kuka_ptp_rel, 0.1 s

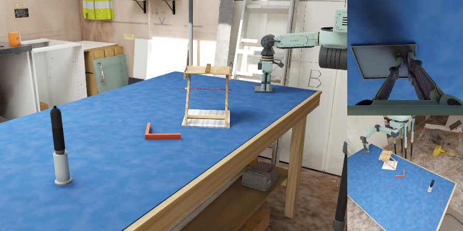R joints 88 94 -95 98 -87 84 166, 635 -332 20, 0 0 -100, -40 92 0, 11. Torso joints 621. Base. Camera -122 1554 529, 56 -77 -32, -81 -58 -1

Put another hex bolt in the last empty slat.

PTP_REL {A1 -0.02, A2 -0.07, A3 -0.09, A4 -0.02, A5 -0.10, A6 -0.09, A7 0.01}
GRIP(5.5)
